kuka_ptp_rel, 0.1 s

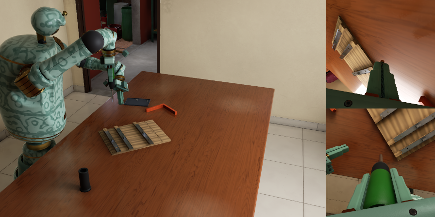R joints 134 5 -105 99 148 -89 112, 401 41 280, 1 0 -100, 0 -100 0, 34. L joints 39 56 -42 113 112 -74 24, 441 170 78, 6 -69 -72, 56 63 -55, 2. Torso joints 263. Base. Camera 504 -1623 937, 9 89 -45, 100 -10 1

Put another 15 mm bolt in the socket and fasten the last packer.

R: PTP_REL {A1 0.24, A2 0.03, A3 0.10, A4 0.01, A5 0.22, A6 -0.14, A7 0.05}
R: GRIP(0.0)
L: PTP_REL {A1 -1.43, A2 -0.39, A3 0.88, A4 0.52, A5 0.32, A6 1.89, A7 6.23}
L: GRIP(0.0)
SET_torso({t1 -1.4})
